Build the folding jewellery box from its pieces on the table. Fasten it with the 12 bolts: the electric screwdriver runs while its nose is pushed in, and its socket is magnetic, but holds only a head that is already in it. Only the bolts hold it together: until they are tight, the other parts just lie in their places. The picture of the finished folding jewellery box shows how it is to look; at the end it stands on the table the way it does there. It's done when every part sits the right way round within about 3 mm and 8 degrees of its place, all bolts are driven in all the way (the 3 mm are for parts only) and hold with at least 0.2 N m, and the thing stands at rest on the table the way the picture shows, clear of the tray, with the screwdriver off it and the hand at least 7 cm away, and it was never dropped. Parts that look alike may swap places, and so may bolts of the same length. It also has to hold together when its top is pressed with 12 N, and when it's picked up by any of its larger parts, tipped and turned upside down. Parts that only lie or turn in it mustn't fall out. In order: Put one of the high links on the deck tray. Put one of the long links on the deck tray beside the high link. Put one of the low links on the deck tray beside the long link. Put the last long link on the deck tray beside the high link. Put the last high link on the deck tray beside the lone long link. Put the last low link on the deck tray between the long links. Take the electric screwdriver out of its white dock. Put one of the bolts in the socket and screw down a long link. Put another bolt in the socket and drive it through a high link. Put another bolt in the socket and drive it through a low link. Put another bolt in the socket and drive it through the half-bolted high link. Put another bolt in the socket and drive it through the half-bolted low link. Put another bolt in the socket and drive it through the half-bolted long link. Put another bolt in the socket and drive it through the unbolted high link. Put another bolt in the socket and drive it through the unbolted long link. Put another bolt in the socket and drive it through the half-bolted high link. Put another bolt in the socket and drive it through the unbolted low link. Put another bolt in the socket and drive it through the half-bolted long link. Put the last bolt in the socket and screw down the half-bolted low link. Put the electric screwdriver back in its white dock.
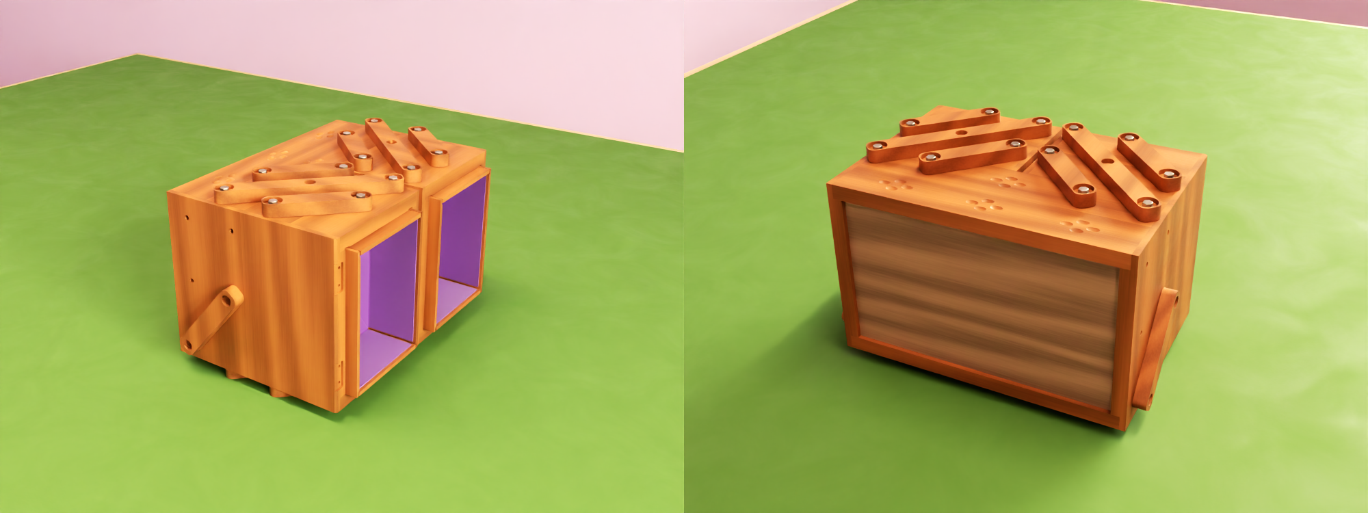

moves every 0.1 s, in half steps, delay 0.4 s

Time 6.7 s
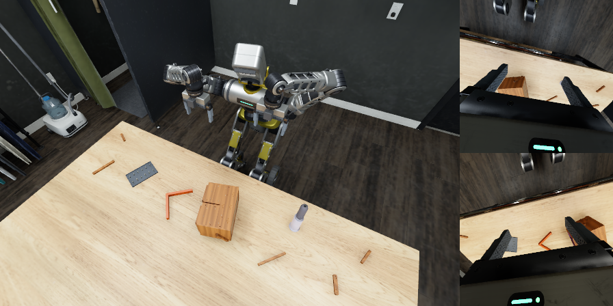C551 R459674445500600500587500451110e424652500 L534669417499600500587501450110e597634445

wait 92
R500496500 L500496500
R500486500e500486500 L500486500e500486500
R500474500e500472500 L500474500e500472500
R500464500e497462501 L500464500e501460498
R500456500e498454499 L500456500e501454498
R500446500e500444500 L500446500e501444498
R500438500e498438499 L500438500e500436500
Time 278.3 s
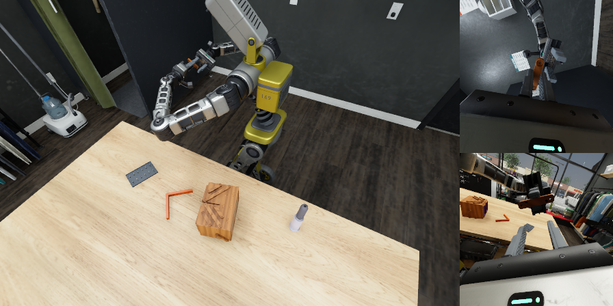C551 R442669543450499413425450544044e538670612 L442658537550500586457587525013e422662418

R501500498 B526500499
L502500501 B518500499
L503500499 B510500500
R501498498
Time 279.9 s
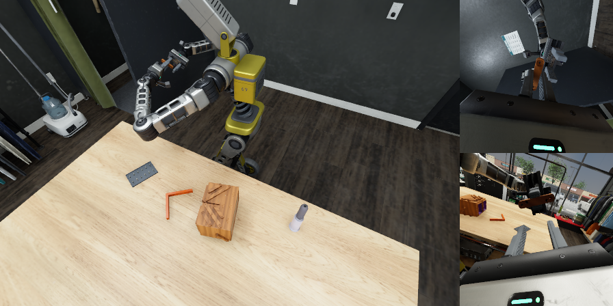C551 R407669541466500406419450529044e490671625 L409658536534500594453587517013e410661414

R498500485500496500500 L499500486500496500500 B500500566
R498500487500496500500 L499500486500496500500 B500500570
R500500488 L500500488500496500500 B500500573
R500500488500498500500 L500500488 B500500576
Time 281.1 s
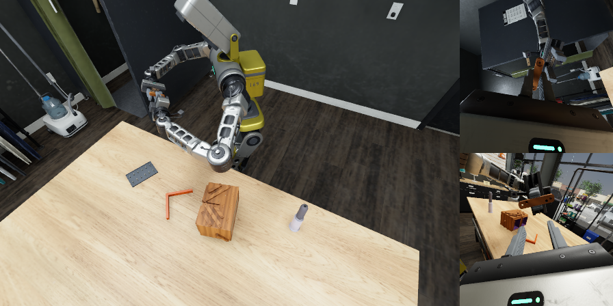C551 R405669470536499407419450469044e416672586 L410658466464500593453587482013e488659373

B499500583
R499500502 L499500502 B499500581
R498500503500502500500 L498500503 B500500579
R495500504 L495500504 B501500577
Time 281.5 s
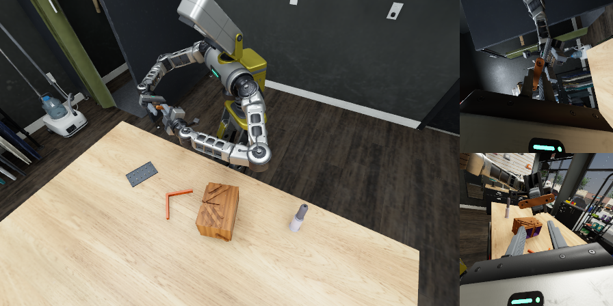C551 R417669445560499420430450449044e397672560 L423658443441500581460587471013e523659374

R495500504500502500500 L495500504500502500500 B500500575
R495500504 L495500504 B500500572
R494500506500502500500 L494498506500502500500 B500500568
R490500505500504500500 L490500505500504500500 B500500565
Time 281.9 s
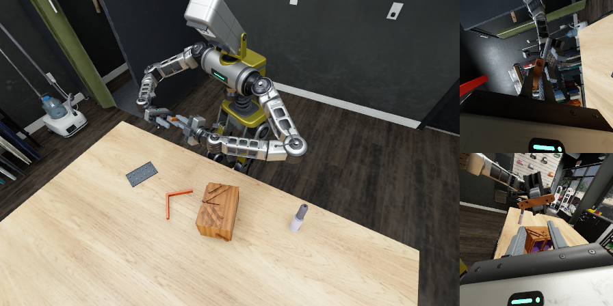C551 R434669426577499437445450433044e386672532 L440658425423500564468587462013e554659383

R489500507500504500500 L490500505 B500500561
R490500505500504500500 L490500505500502500500 B500500556
R488500504500504500500 L487500506500504500500 B500500552
R487500506500504500500 L486500503500504500500 B500500547
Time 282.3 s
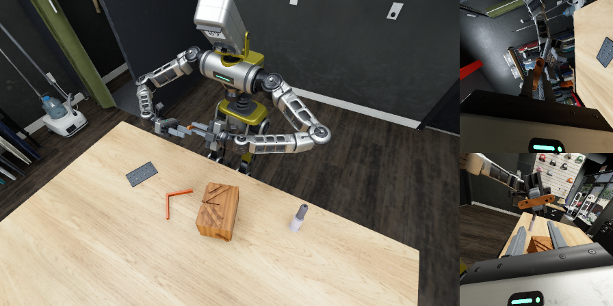C551 R451669413589499454460450423044e382672507 L457658414411500546477587456013e578659397

R486498508500504500500 L488500504500504500500 B500500542
R484498507500504500500 L487500506500504500500 B500500536
R482500506500504500500 L484500507500506500500 B500500531
R484502504500506500500 L482500506500506500500 B500500525
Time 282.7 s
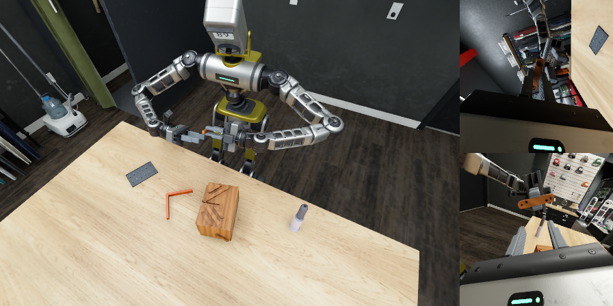C551 R465669406595499468472450418044e382672489 L471658408405500532484587453013e592660409

R484500504500506500500 L484500504500504500500 B500500520
R482500506500504500500 L484500504500504500500 B500500514
R482500506500504500500 L482500503500504500500 B500500508
R482500506500506500500 L481500505500506500500
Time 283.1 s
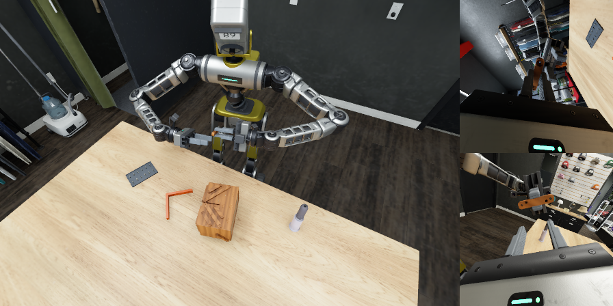C551 R473669404597499476479450416044e382672478 L479658406403500525487587452013e599661418

R482500506500506500500 L484500504500506500500
R488500504e493490512 L489500503
R493500503 L495500501
hold
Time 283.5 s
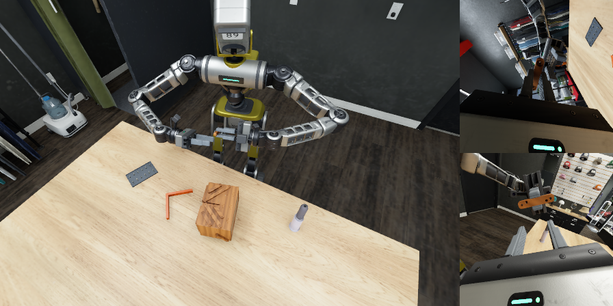C551 R474669403597500477480450416044e381671477 L479658405403500524488587452013e600661419

hold
hold
hold
hold
